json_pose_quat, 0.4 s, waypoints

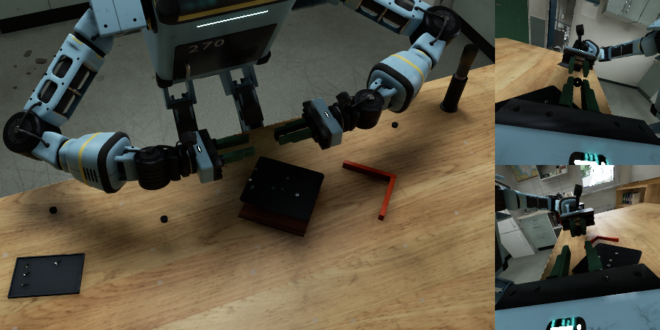R 429 -62 171, 0 100 -6, 100 0 1, 28. L 433 20 176, 0 -100 -4, -100 0 3, 15. Camera 1156 -321 1022, -61 22 -77, 35 94 -1
{"right": {"position": [0.429, -0.062, 0.171], "rotation": [0.485, -0.512, -0.517, -0.485], "gripper": 0.028}, "left": {"position": [0.433, 0.020, 0.176], "rotation": [0.495, 0.518, -0.504, 0.483], "gripper": 0.015}}

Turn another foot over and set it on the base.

{"right": {"position": [0.431, -0.107, 0.145], "rotation": [0.397, -0.581, -0.587, -0.400]}, "left": {"position": [0.443, 0.029, 0.165], "rotation": [0.458, 0.625, -0.510, 0.374], "gripper": 0.009}}
